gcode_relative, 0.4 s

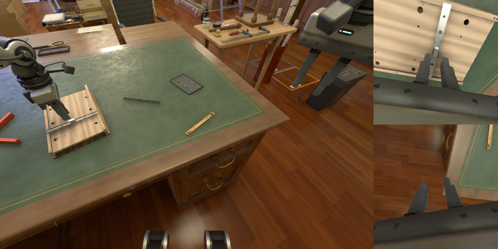R 390 -254 266, 0 -1 -100, 70 71 0, 30. L 482 415 80, -2 1 -100, -83 -56 1, 20. Base. Head 0 50. Camera 117 0 460, 64 0 -77, 0 -100 0

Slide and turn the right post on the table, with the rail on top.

T2 G91 G1 X0.4 Y0.1 Z19.1
